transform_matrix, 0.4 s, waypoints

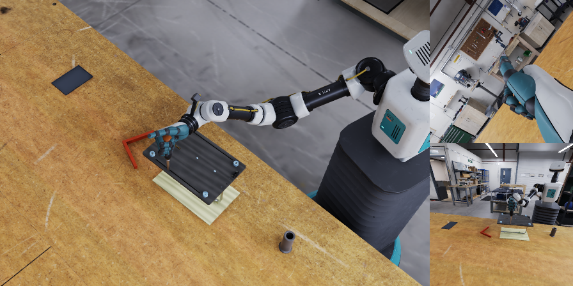R 776 -285 361, 52 85 7, 85 -53 4, 0, tips 54 100 78, 22 32 65, 5 28 62, -11 29 65, -28 37 70. Base. Camera 1193 520 1703, -35 -47 -81, -84 54 5
matrix: -0.073 0.849 0.524 0.776 -0.034 -0.527 0.849 -0.285 0.997 0.044 0.068 0.361; gripper: 0.000; thumb: 0.054 0.100 0.078; index: 0.022 0.032 0.065; middle: 0.005 0.028 0.062; ring: -0.011 0.029 0.065; little: -0.028 0.037 0.070
base: 0.000 0.000 0.000

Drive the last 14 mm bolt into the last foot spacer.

matrix: -0.074 0.849 0.523 0.777 -0.041 -0.527 0.849 -0.283 0.996 0.041 0.074 0.356; thumb: 0.055 0.100 0.078; index: 0.022 0.035 0.062; middle: 0.005 0.033 0.058; ring: -0.011 0.031 0.060; little: -0.028 0.037 0.068
